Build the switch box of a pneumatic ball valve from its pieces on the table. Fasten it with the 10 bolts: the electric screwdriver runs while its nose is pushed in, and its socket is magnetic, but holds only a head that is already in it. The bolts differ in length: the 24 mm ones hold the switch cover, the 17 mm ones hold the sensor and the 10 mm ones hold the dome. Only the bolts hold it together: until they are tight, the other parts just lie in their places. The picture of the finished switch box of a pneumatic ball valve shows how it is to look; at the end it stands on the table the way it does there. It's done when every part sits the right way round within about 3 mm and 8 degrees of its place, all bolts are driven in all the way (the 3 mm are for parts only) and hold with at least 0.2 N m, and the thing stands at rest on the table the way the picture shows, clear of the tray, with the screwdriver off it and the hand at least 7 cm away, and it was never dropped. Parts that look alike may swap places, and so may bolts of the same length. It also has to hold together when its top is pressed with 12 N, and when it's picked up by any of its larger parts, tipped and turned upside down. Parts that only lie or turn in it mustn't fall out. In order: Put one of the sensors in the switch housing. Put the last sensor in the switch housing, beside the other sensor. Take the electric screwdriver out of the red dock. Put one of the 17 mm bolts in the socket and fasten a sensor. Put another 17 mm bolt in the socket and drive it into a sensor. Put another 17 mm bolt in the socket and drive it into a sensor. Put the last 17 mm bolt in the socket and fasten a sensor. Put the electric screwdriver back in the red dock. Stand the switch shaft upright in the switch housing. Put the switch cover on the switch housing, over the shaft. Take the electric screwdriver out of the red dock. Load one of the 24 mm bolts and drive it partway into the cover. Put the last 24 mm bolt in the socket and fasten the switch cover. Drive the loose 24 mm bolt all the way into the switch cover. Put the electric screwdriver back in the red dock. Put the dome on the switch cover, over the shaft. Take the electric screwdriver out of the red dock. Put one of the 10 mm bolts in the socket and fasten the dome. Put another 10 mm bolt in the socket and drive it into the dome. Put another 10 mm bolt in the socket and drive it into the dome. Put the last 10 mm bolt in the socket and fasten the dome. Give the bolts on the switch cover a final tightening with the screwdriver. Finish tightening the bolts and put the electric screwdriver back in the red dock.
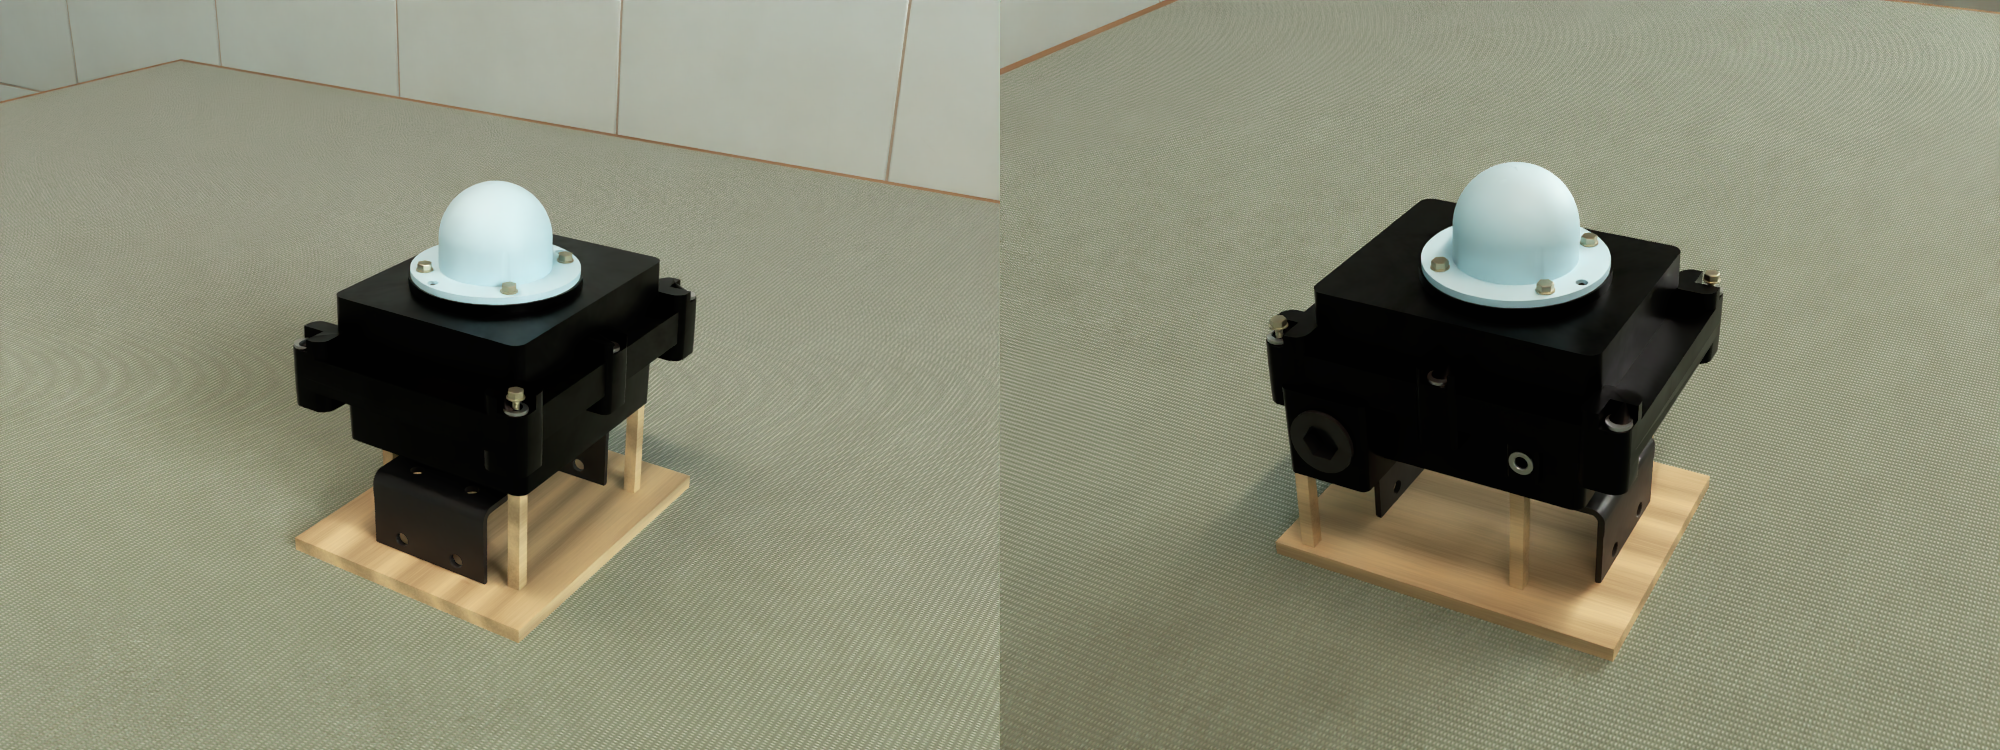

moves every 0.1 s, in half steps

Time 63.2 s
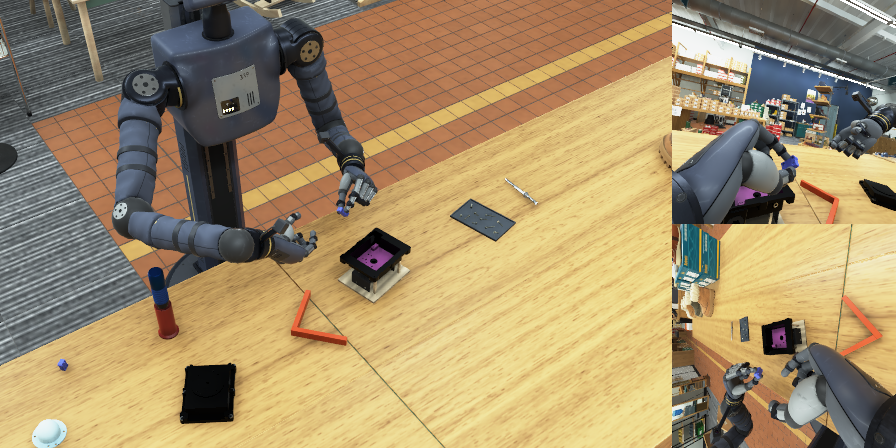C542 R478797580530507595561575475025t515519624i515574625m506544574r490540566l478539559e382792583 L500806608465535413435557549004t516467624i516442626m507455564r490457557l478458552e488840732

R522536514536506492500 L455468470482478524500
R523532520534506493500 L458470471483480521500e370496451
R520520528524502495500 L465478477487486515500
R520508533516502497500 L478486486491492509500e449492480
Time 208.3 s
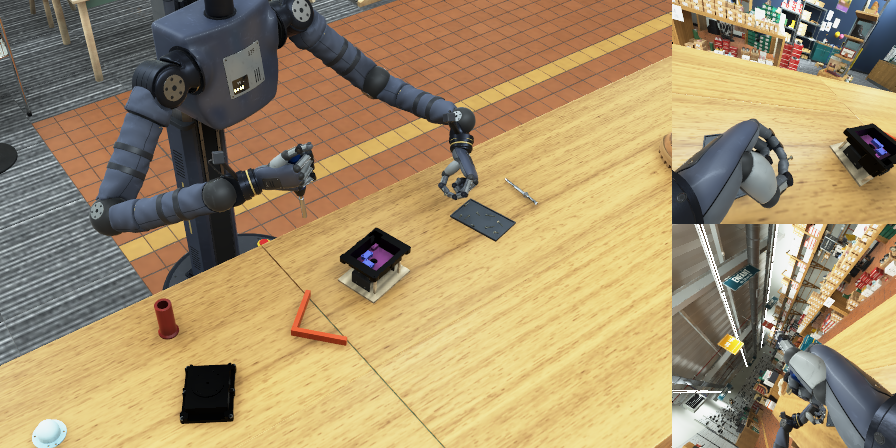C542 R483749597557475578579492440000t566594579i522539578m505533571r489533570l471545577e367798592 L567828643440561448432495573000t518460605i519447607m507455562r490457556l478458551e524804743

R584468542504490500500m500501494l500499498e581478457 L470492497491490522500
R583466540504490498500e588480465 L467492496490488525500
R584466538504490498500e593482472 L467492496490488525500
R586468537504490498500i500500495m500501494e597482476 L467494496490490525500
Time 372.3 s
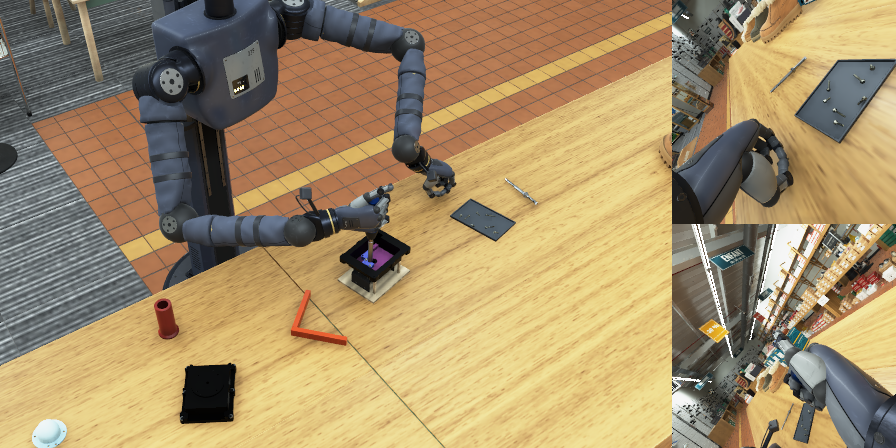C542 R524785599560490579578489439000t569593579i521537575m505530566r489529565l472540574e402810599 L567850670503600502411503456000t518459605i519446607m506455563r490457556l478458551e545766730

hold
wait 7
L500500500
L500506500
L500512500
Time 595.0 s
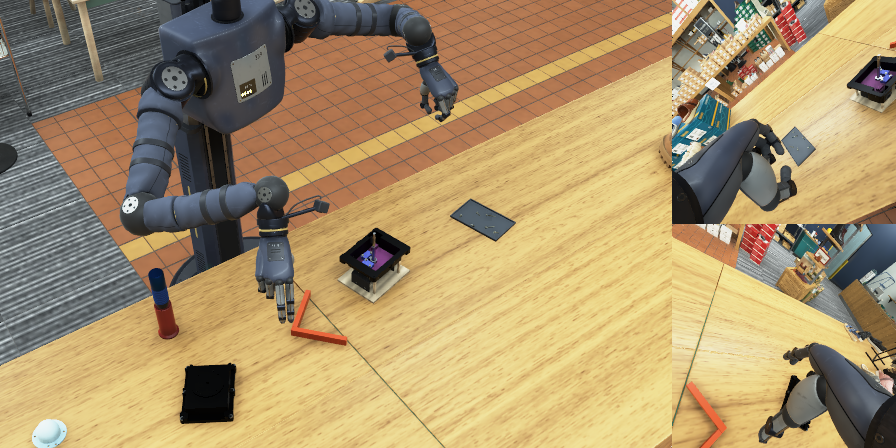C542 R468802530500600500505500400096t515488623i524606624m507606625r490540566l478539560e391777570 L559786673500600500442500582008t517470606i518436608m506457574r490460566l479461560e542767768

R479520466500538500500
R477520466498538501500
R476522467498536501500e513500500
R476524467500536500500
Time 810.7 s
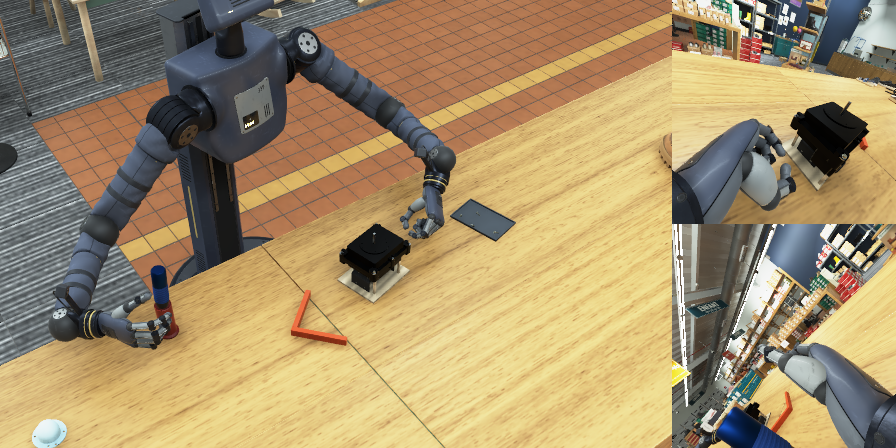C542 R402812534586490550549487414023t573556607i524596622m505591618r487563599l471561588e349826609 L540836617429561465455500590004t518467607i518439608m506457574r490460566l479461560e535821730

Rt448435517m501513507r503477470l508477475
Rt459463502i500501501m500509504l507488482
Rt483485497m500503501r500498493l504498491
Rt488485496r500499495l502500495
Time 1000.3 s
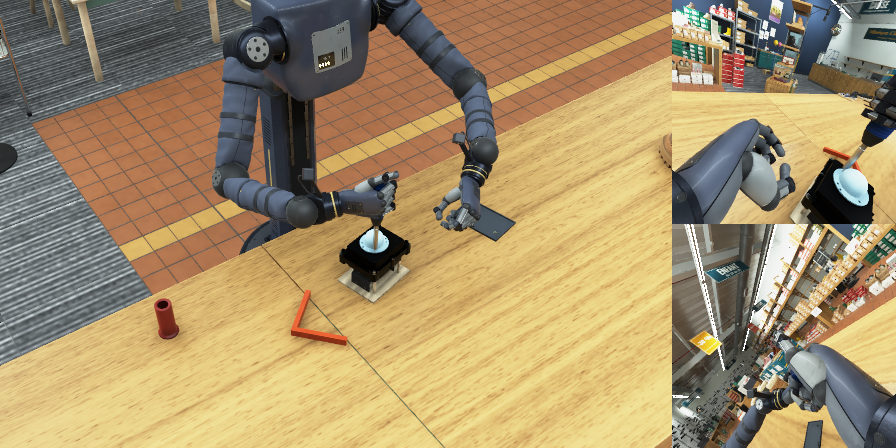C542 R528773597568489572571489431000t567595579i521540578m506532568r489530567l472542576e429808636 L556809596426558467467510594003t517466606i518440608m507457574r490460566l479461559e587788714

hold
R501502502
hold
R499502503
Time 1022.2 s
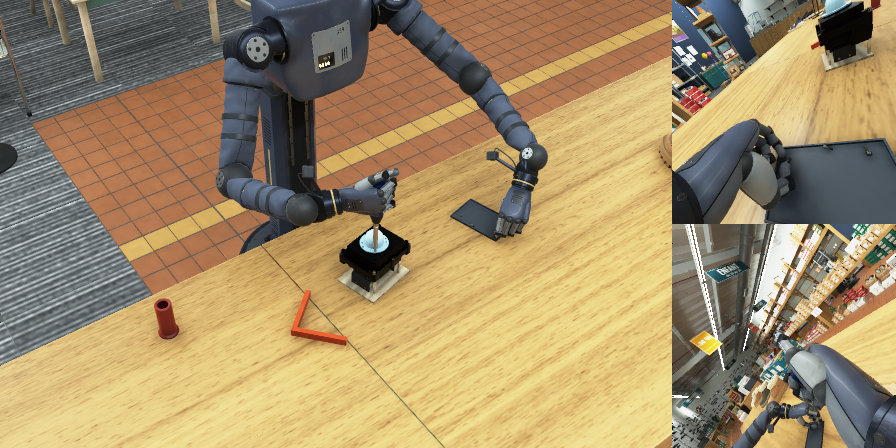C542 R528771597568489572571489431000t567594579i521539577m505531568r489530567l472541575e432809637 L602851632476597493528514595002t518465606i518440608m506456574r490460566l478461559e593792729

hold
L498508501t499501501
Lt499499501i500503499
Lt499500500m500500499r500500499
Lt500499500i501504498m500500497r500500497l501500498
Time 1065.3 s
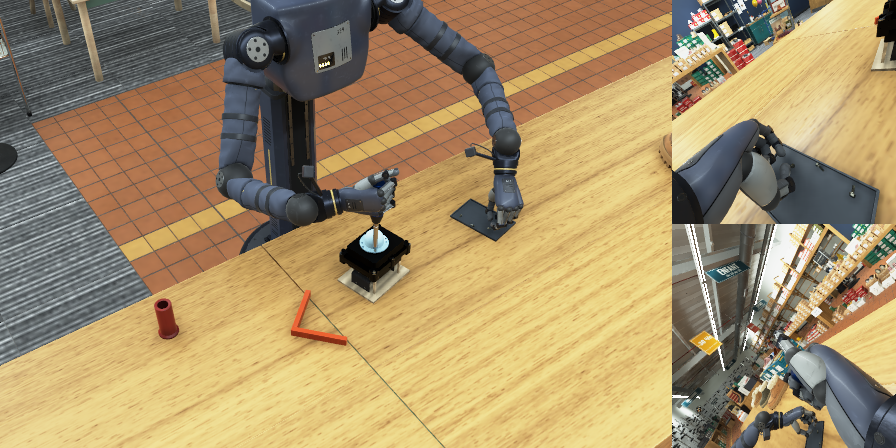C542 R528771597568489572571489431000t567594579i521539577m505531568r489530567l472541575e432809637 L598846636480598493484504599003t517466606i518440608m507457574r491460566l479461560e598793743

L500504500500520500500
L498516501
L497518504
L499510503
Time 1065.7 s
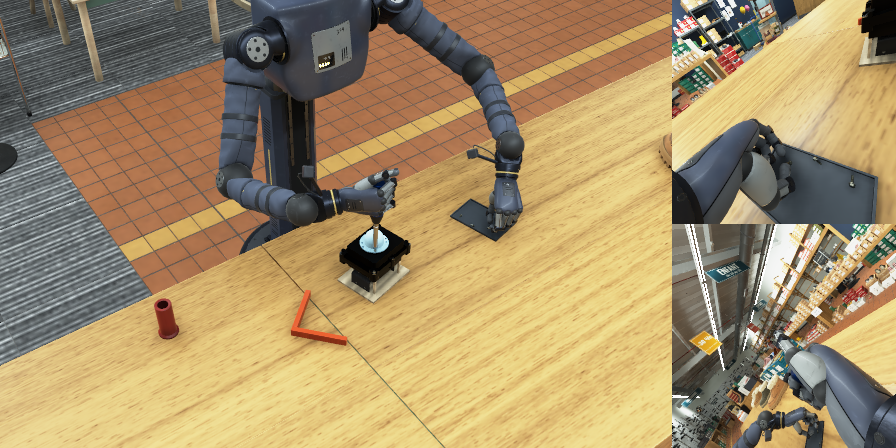C542 R528771597568489572571489431000t567594579i521539577m505531568r489530567l472541575e432809637 L598849636480598495490504599003t517466606i518440608m507457574r491460566l479461560e597793742

L500502500500500500500
hold
hold
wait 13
L503506501
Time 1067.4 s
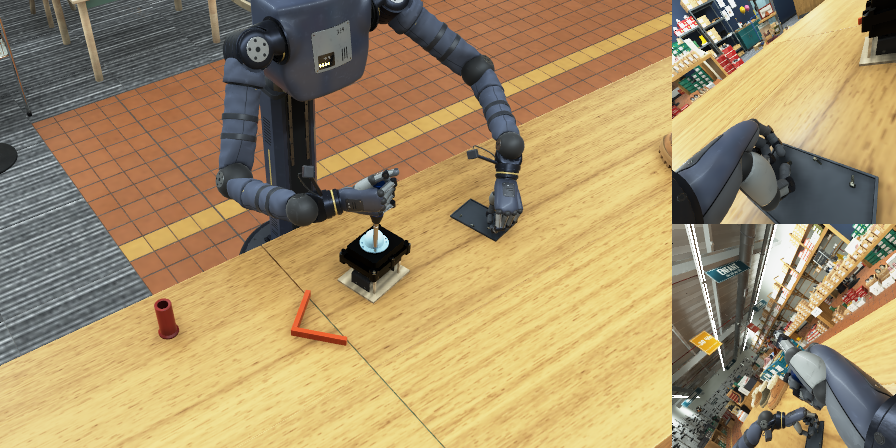C542 R528771597568489572571489431000t567594579i521539577m505531568r489530567l472541575e432809637 L598849636480598495490503599003t517466606i518440608m507457574r491460566l479461560e597793741

L503512501
L502514499
L500514500
hold
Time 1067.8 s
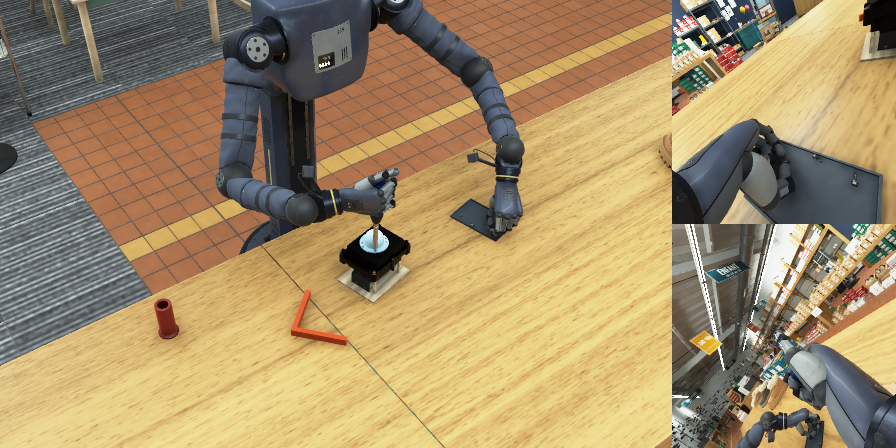C542 R528771597568489572571489431000t567594579i521539577m505531568r489530567l472541575e432809637 L599852636480598494490504599003t517466606i518440608m507457574r491460566l479461560e597794741

hold
Lt500497501i500504500
Lt500499500i500502499r500500499l500500499
Lt500497499i500502499m500500497r500500497l500500497
L500504500t500498499i500502499
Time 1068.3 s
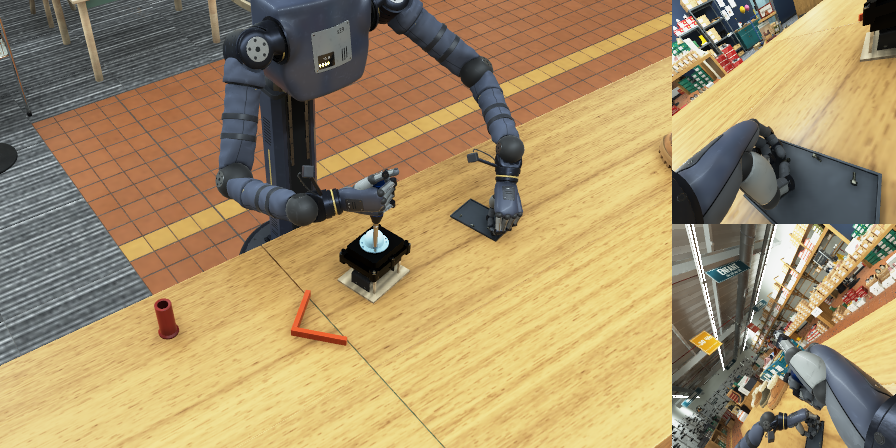C542 R528771597568489572571489431000t567594579i521539577m505531568r489530567l472541575e432809637 L599852636480598495490504599000t518464605i519442607m507457573r491460565l479461559e596794741

Lm500500497r500500497l501500497
Li500501500m500500497r500500497l501500498
Lt500499501i500501500m500500497l500499498
Lm500500497r499499498l500499498
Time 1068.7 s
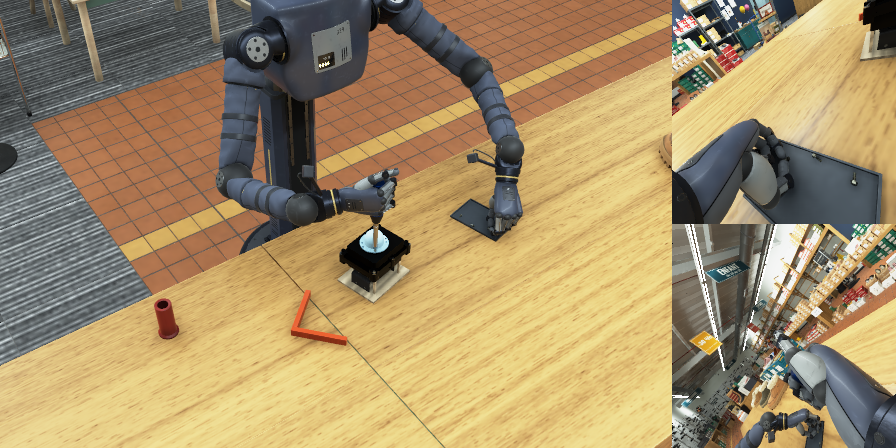C542 R528771597568489572571489431000t567594579i521539577m505531568r489530567l472541575e432809637 L599852636480598495490503599000t518462604i519444607m507457569r491460561l479461555e596794741

Lm500500497
Lt500499500i500501500m500499498r499499499l500499499
Lt500499500r500499499
Ll500500499
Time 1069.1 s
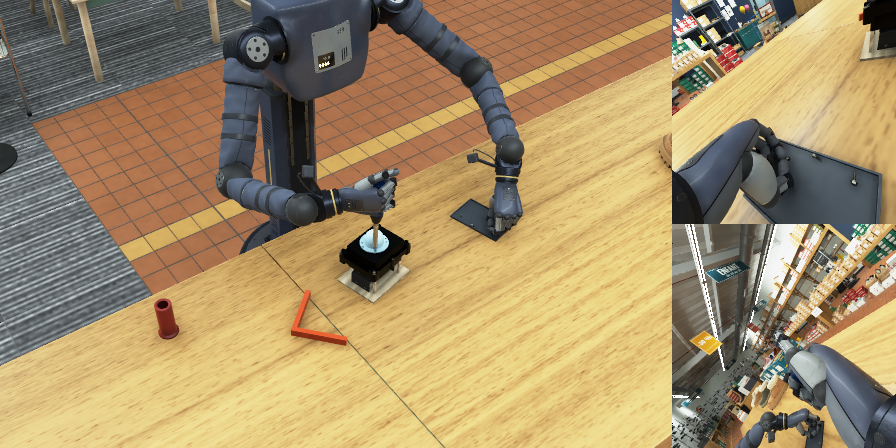C542 R528771597568489572571489431000t567594579i521539577m505531568r489530567l472541575e432809637 L599852636480598495490503599000t518461604i519445607m507456566r490459560l478459554e596794741

Lt500499501i500501500r500499499
hold
hold
Lt500499500i500501500
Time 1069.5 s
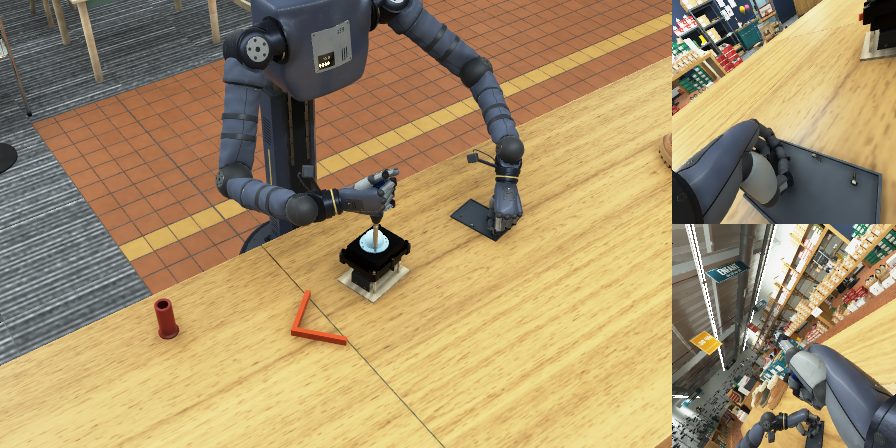C542 R528771597568489572571489431000t567594579i521539577m505531568r489530567l472541575e432809637 L599852636480598495490504599000t518460605i519446607m507456566r490458559l478460553e596794741

hold
hold
Lt500499500
hold
hold
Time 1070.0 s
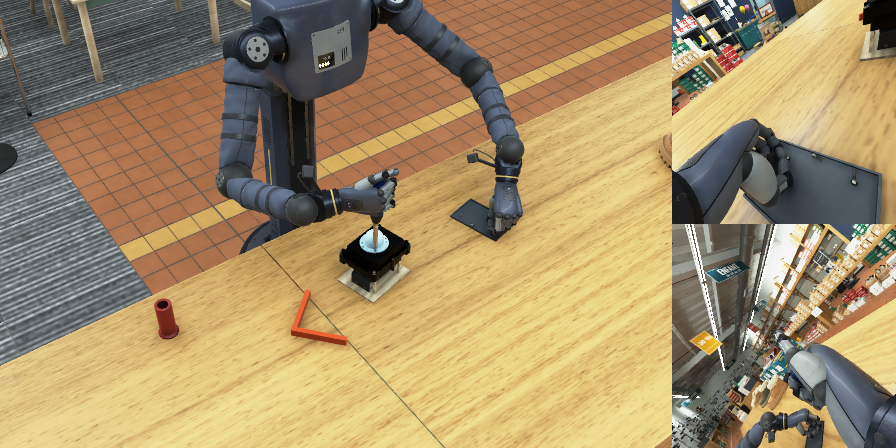C542 R528771597568489572571489431000t567594579i521539577m505531568r489530567l472541575e432809637 L599852636480598495490504599000t518460605i519446607m507456566r490458559l478460553e596794741

L501496502
L501488502
L503482501i500502499
L501480502t500499500e510486502
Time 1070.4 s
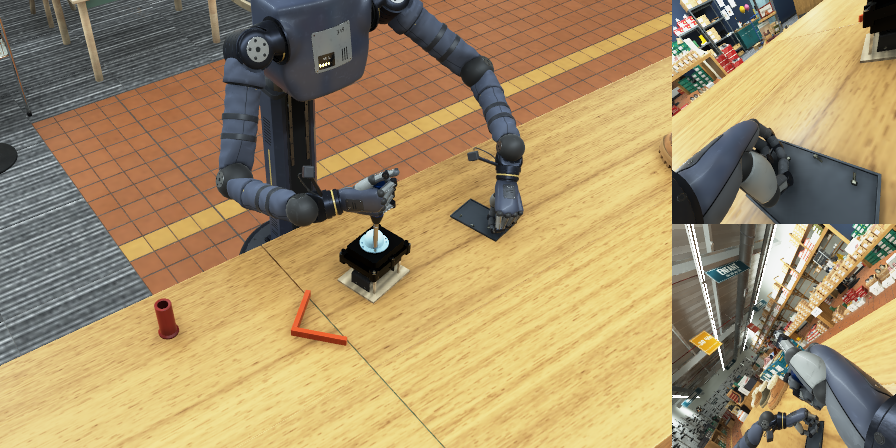C542 R528771597568489572571489431000t567594579i521539577m505531568r489530567l472541575e432809637 L599850636480598495490503599000t518460605i519446607m507456566r490458559l478460553e597793741

L501480502
L500480500t500498500
L500486500
Lt500498499
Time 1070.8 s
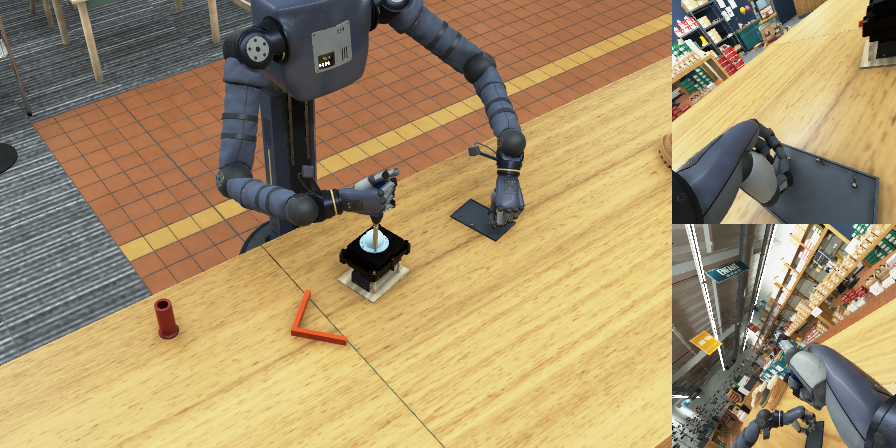C542 R528771597568489572571489431000t567594579i521539577m505531568r489530567l472541575e432809637 L599846636480598495490504599000t518459606i519446607m507456566r490458559l478460553e599791742

hold
hold
hold
hold
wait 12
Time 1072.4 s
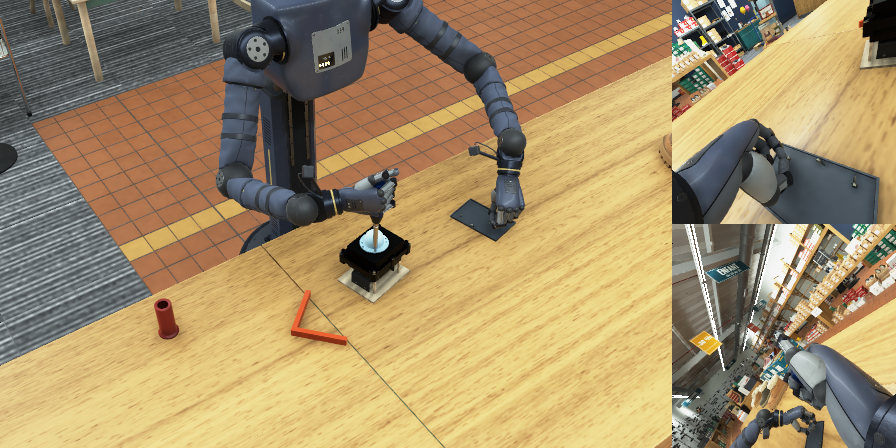C542 R528771597568489572571489431000t567594579i521539577m505531568r489530567l472541575e432809637 L599846636480598495490503599000t518459605i519446607m507456566r490458559l478460553e599791742

Li500502500
hold
Lt500498499
Lt500497499
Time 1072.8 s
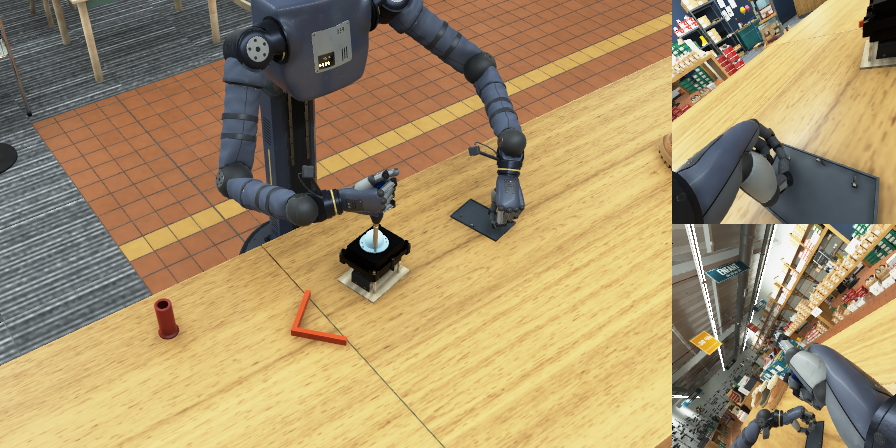C542 R528771597568489572571489431000t567594579i521539577m505531568r489530567l472541575e432809637 L599846636480598495490503599000t518459606i519446608m507456566r490458559l478460553e599791742

hold
hold
hold
Li500503498
hold
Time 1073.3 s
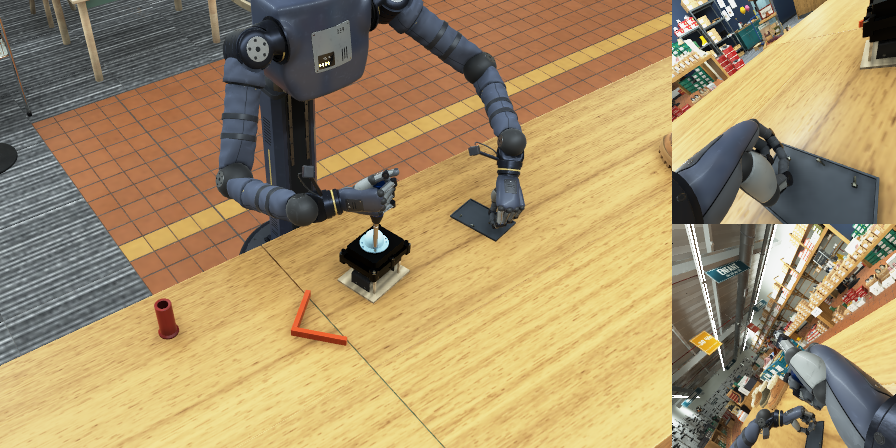C542 R528771597568489572571489431000t567594579i521539577m505531568r489530567l472541575e432809637 L599846636480598495490503599000t518459606i519446608m507456566r490458559l478460553e599791742

hold
hold
hold
L498498501i500502499
R500490500 L497486499501500502500
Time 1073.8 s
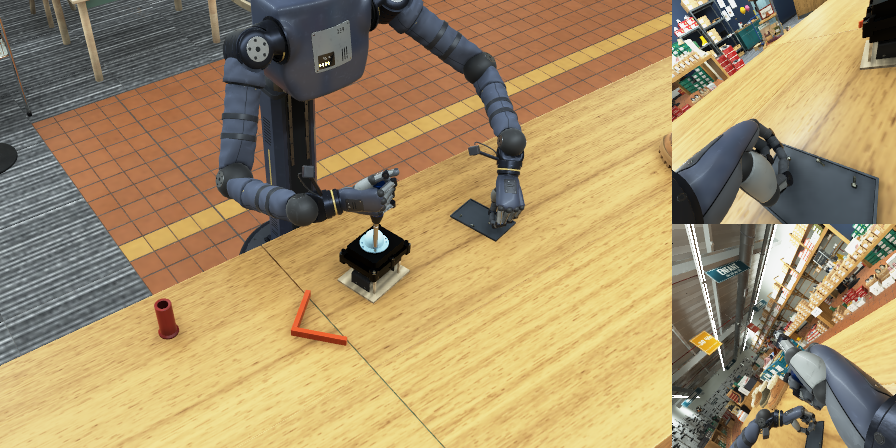C542 R528771597568489572571489431000t567594579i521539577m505531568r489530567l472541575e432809637 L599846636479598495490503599000t518459606i519446608m507456566r490458559l478460553e599791742

R501482502 L497472499501498506500
R502476504500500500500 L496464495499496516500
R504476505502500499500 L489464492499492525500
R510470506505498496500 L482464491499490531500
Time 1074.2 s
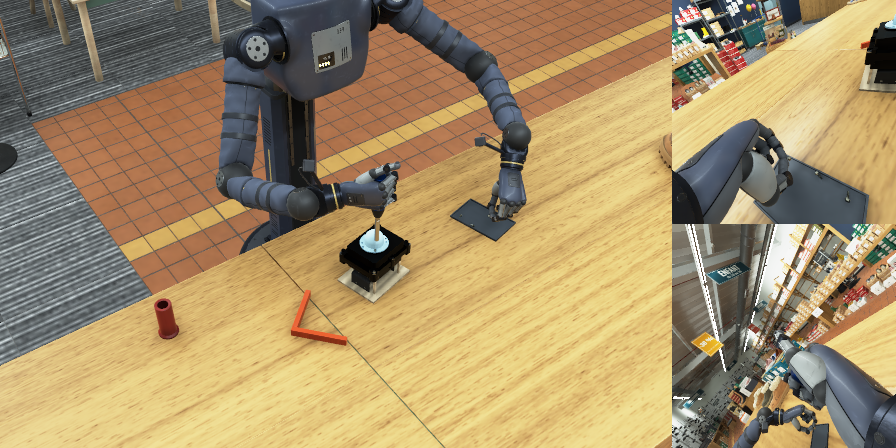C542 R529766597568487572571490431000t567594579i521539577m505531567r489530567l472541575e432808636 L597838635466594493486502599000t518459606i519446608m507456566r490458559l478460553e599790741

R515466508506496495500 L477468493498490534500
R523466511508496494500 L477474493498490534500
R528468513510496493500 L474478492498490534500
R536470516513494490500 L473478490498490534500
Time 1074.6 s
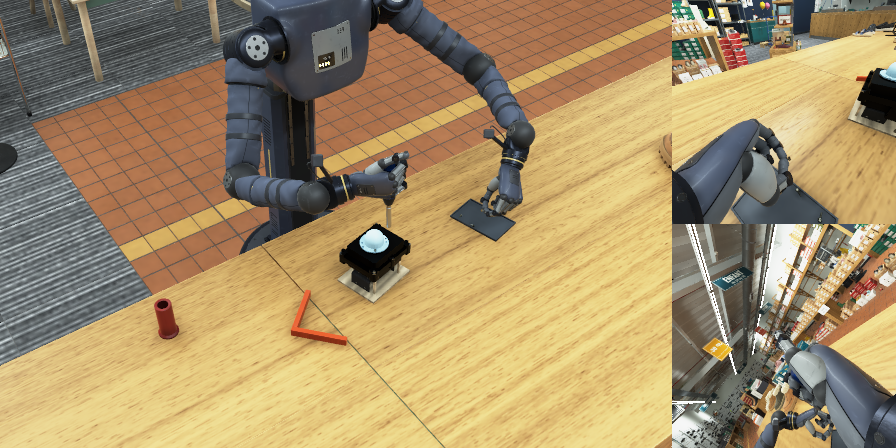C542 R534759599564478573573490433000t567594579i521539577m505531567r489530567l472541575e437807635 L590832633444582488478499598000t518459606i519446608m507456566r490458559l478460553e598791741

R543474520515494489500 L471480490499490536500
R545482521515494489500 L470484488499490536500
R548488522513494490500 L473486489498490534500t501497498
R550498525513496490500 L473486489498488534500
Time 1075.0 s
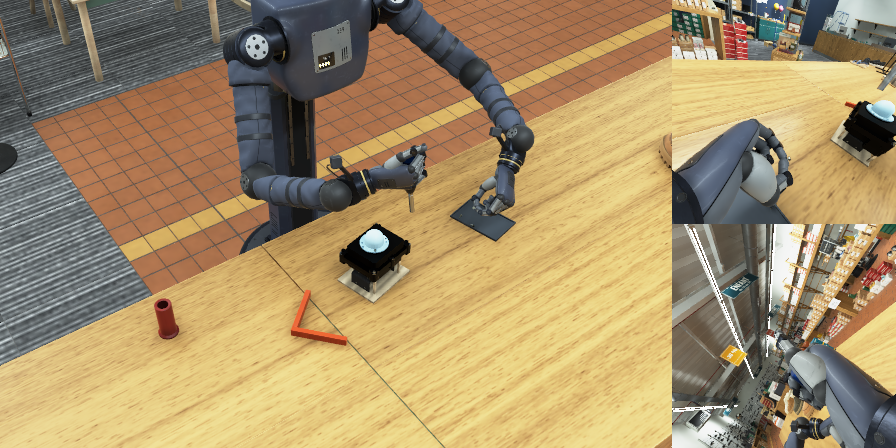C542 R544755604558464573576491435000t567594579i521539577m505531567r489530566l472541575e447809637 L583828630426565483471493596000t518459606i519446608m507456566r490458559l478460553e595795740

R546506527515496489500 L471488490498488534500
R543512526514494491500 L468488489498490534500
R541516525512494492500e529510519 L467490487498490534500
R535522523511496490500e519508517 L467490487498490534500
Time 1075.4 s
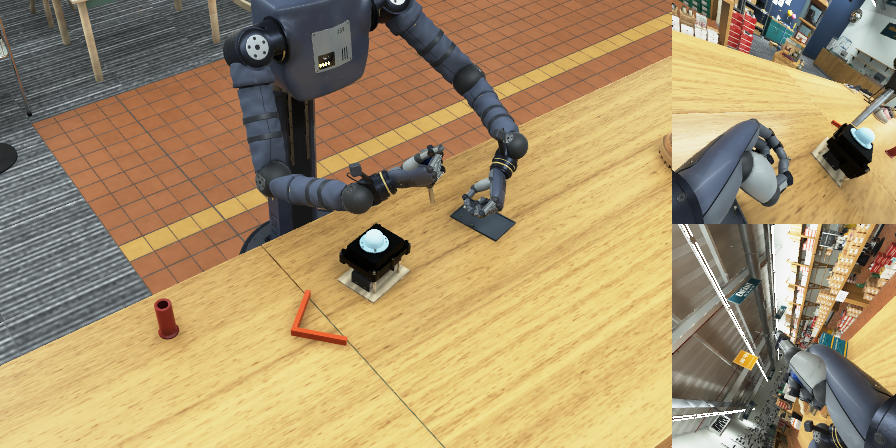C542 R553758609552452571578492437000t567594579i521539577m505531567r489530566l472541575e456812643 L576825627413543475466486593000t518459606i519446608m507456566r490458559l478460553e592800739

R531528519511498490500 L467490487500490533500
R523524516508498494500 L465486486500490533500
R515518513504498498500 L464484484497490532500
R510516511502498499500 L464484484498492528500e484516499
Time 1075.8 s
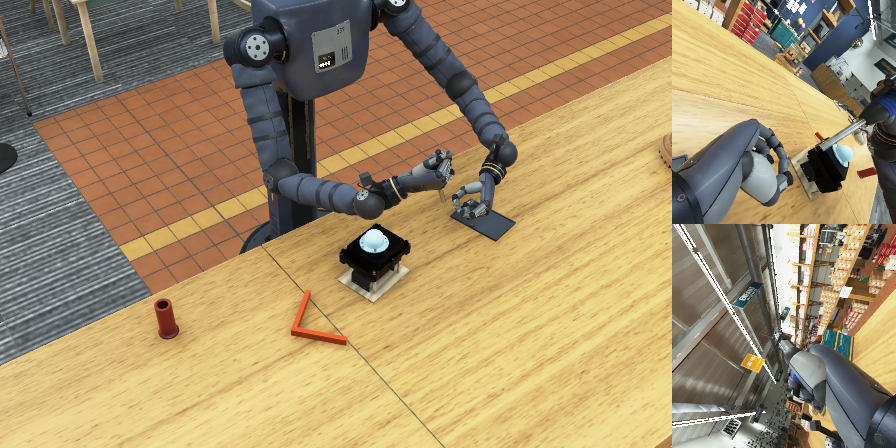C542 R558763612549447569578492438000t567594579i521539577m505531567r489530566l472541575e460814647 L568821623407521468464478591000t518459606i519446608m507456566r490458559l478460553e586805739

R506516508 L468482484499494521500
R503508505 L471482485
R502500504 L473486489499498503500
L483490492
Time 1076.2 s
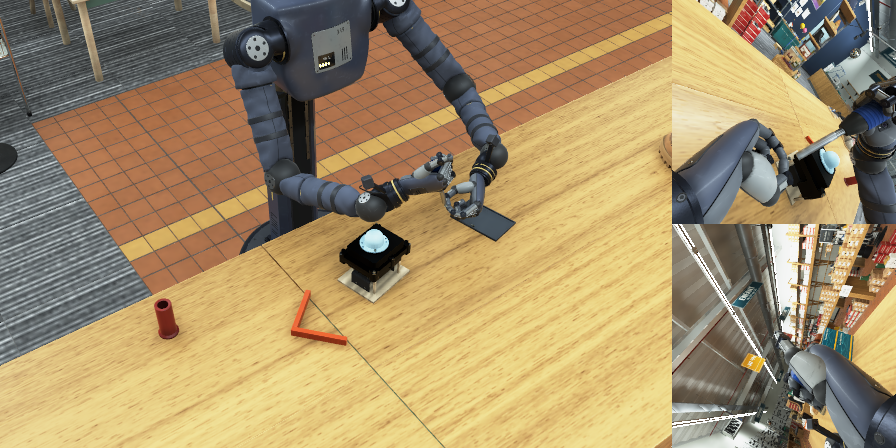C542 R559765613549446569578492439000t567594579i521539577m505531567r489530566l472541575e461815649 L562818620407515466464476590000t518459606i519446608m507456566r490458559l478460553e585806738

hold
hold
L501500502
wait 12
L498498501
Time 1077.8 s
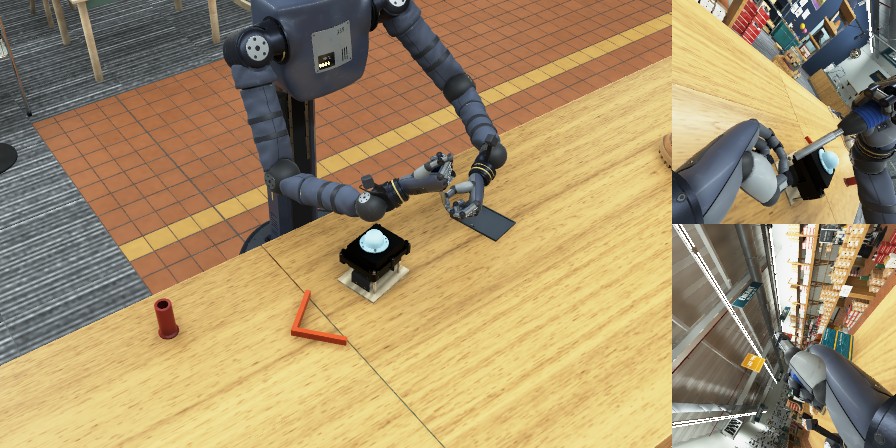C542 R559765613549446569578492439000t567594579i521539577m505531567r489530566l472541575e461815649 L562817620407515466463476590000t518459606i519446608m507456566r490458559l478460553e585806737

L497492504
L497490504
L499492503
hold
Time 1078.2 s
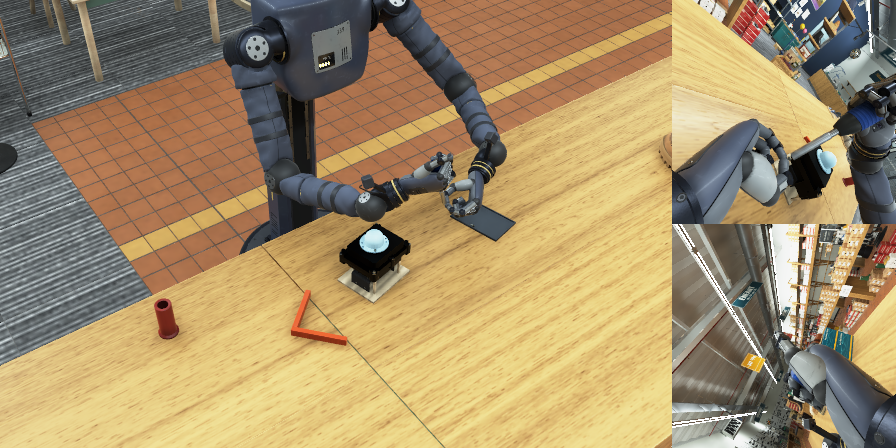C542 R559765613549446569578492439000t567594579i521539577m505531567r489530566l472541575e461815649 L562816620407515466463476590000t518459606i519446608m507456566r490458559l478460553e586805738

hold
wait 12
L498498501500498500500
hold
L498498501499498498500
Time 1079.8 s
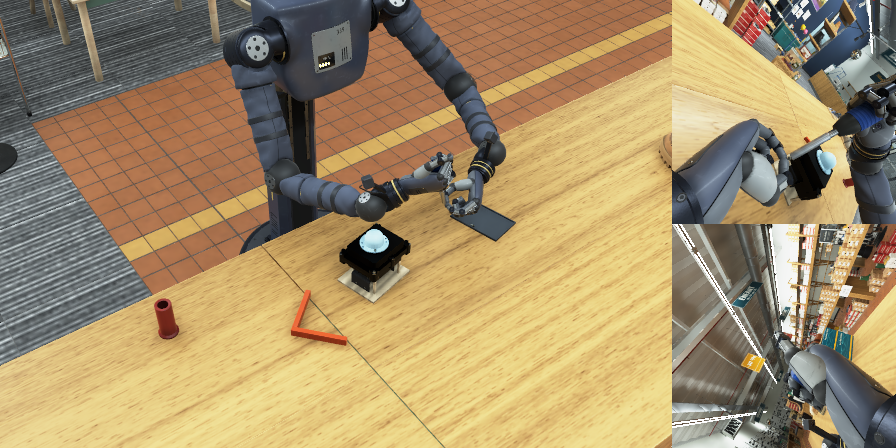C542 R559765613549446569578492439000t567594579i521539577m505531567r489530566l472541575e461815649 L562816620407515465463476590000t518459606i519446608m507456566r490458559l478460553e586805738

L497496499
L497496499
hold
hold
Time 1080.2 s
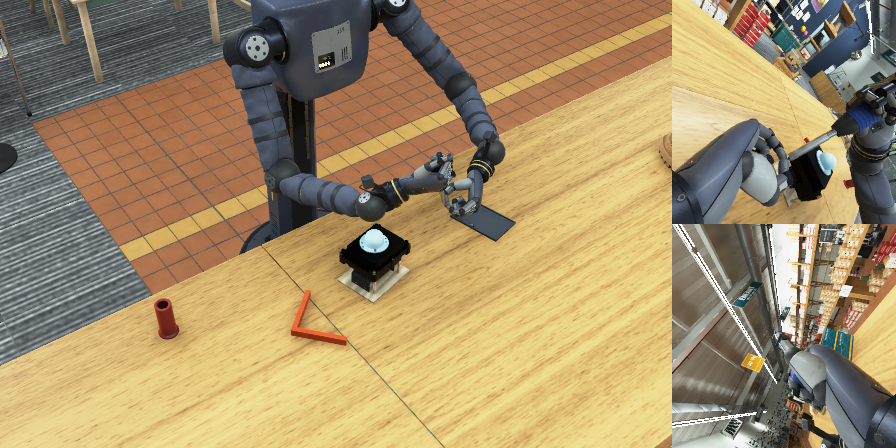C542 R559765613549446569578492439000t567594579i521539577m505531567r489530566l472541575e461815649 L562815620408515465462477589000t518459606i519446608m507456566r490458559l478460553e586805739

hold
hold
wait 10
L500498500
hold
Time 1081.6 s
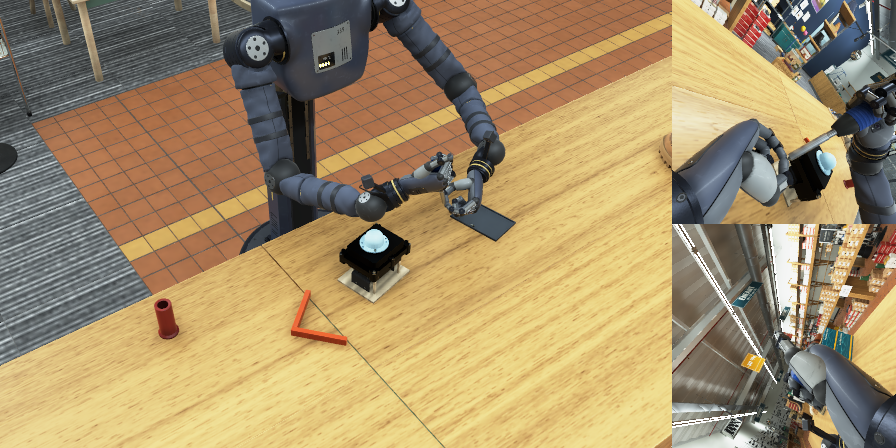C542 R559765613549446569578492439000t567594579i521539577m505531567r489530566l472541575e461815649 L562815620408515465462477590000t518459606i519446608m507456566r490458559l478460553e586805738

hold
L500500500
hold
hold
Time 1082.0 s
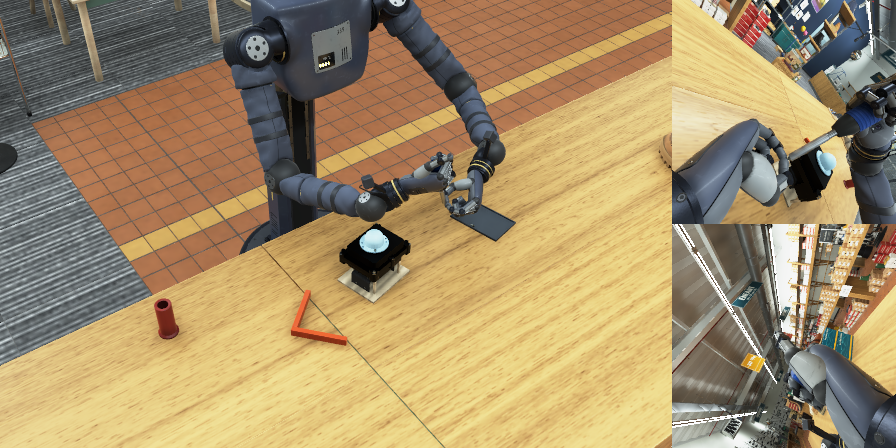C542 R559765613549446569578492439000t567594579i521539577m505531567r489530566l472541575e461815649 L562815620408515465462477590000t518459606i519446608m507456566r490458559l478460553e586805738

hold
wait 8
L501500502
hold
hold
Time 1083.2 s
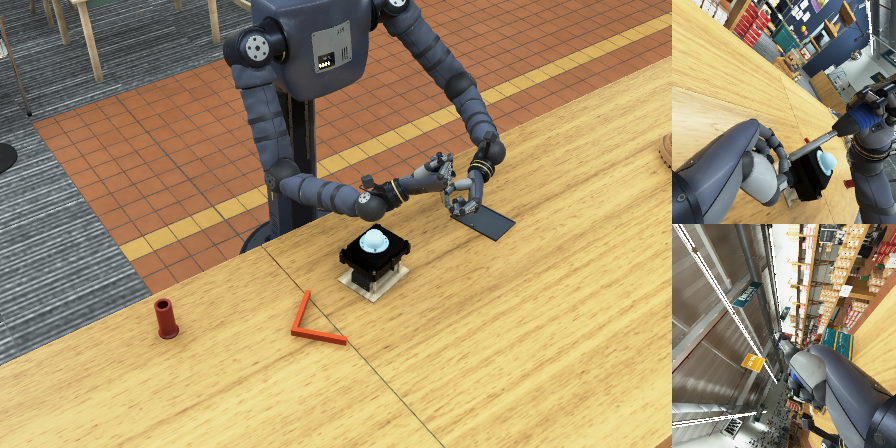C542 R559765613549446569578492439000t567594579i521539577m505531567r489530566l472541575e461815649 L562815620408515465462477590000t518459606i519446608m507456566r490458559l478460553e586805738

L500498500
Lt500496498
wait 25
L498500501
hold
hold
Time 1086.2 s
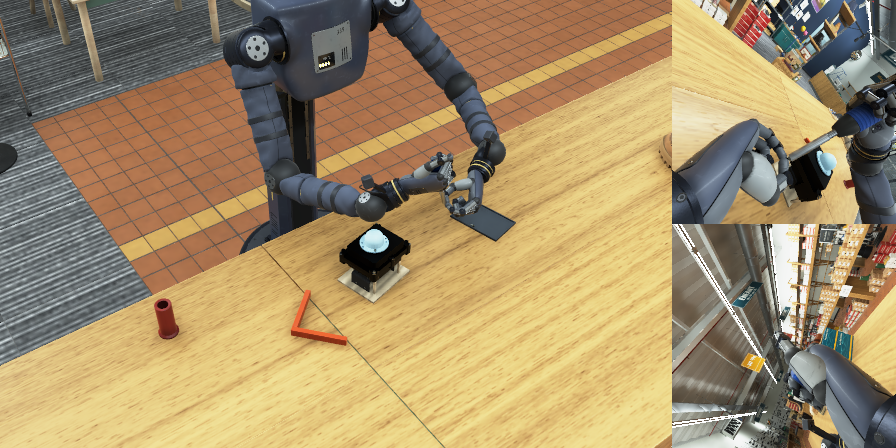C542 R559765613549446569578492439000t567594579i521539577m505531567r489530566l472541575e461815649 L562815620408515465462477590000t518459606i519446608m507456566r490458559l478460553e586805738

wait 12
L500498500
L499496498
L499496498504508503500
L499498498505516506500
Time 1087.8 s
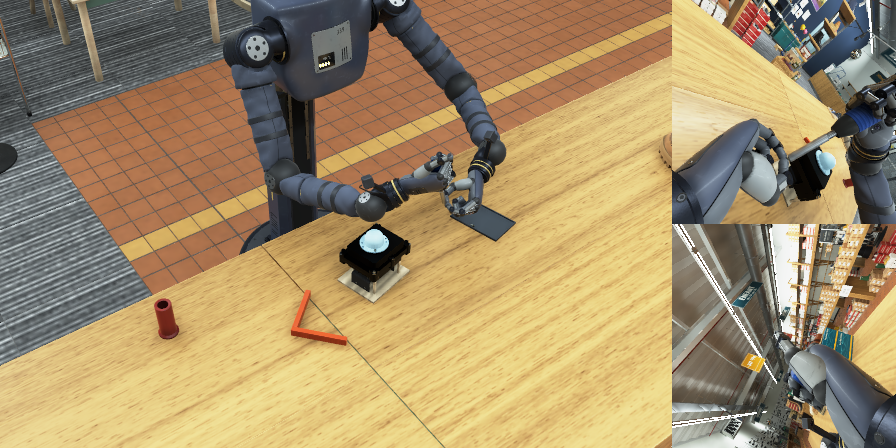C542 R559765613549446569578492439000t567594579i521539577m505531567r489530566l472541575e461815649 L562815620407515467464475590000t518459606i519446608m507456566r490458559l478460553e586805737

L501500497504518509500
L501500497504518509500
L499498498505520506500
L499498498505520506500
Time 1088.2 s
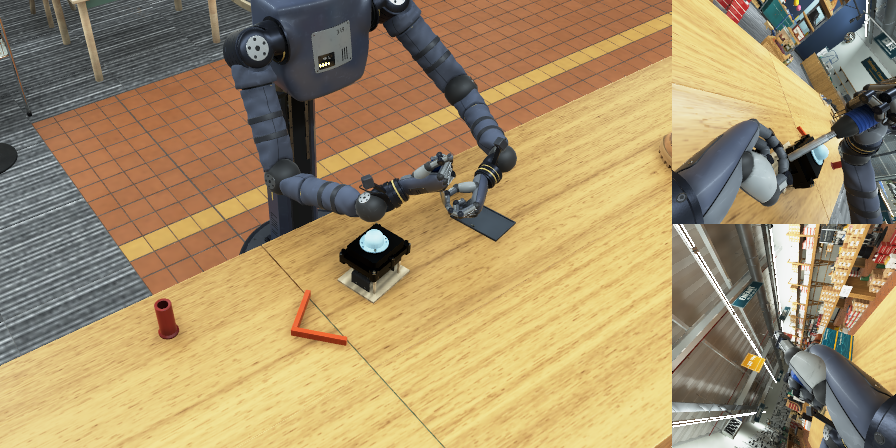C542 R559765613549446569578492438000t567594579i521539577m505531567r489530566l472541575e461815649 L562815620402510481479470593000t518459606i519446608m507456566r490458559l478460553e585802730

R498498501502500499500 L501498497503518507500
L501498497503518507500
hold
L498498501501504502500
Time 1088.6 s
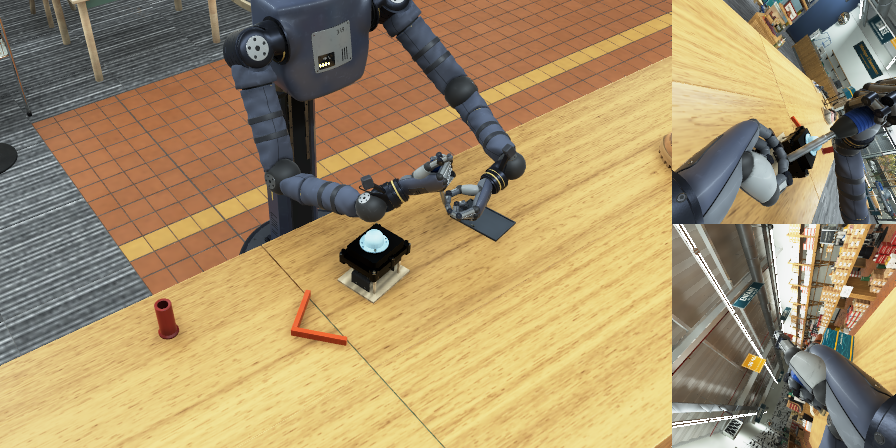C542 R558765613548446569578492438000t567594579i521539577m505531567r489530566l472541575e461815649 L562814620400505493492467594000t517459606i519446608m507456566r490458559l478460553e584799723

hold
hold
hold
L500500500t501496497
L501502502m500500499r500500499
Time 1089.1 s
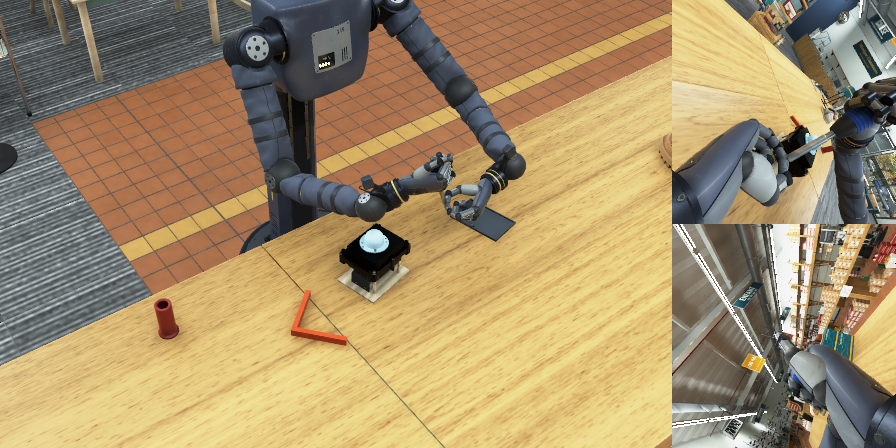C542 R558765613548446569578492438000t567594579i521539577m505531567r489530566l472541575e461815649 L562814620400505493492467594000t517459606i519446608m507456566r490458559l478460553e584799722

R501498502 L502506504l500499499
L500508504r500499499
L500508504m500500499
hold
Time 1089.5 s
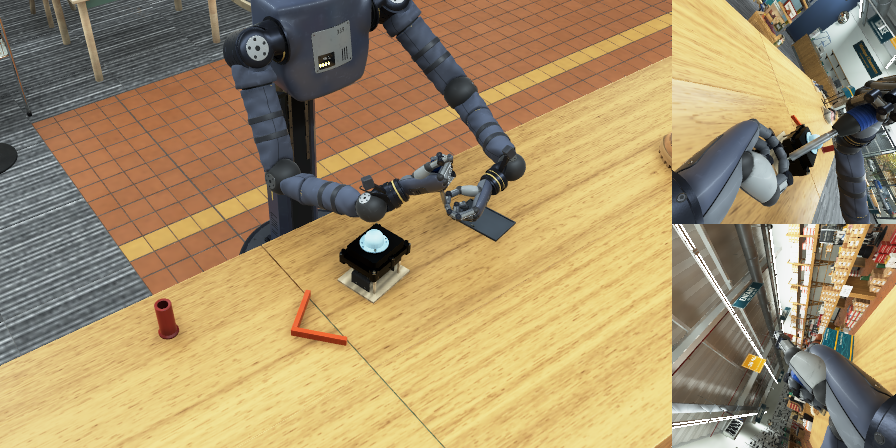C542 R559765613548445568578492438000t567594579i521539577m505531567r489530566l472541575e461815649 L562816620400505493492467594000t518459606i519446608m507456565r490458558l478459552e584800723

hold
hold
hold
hold
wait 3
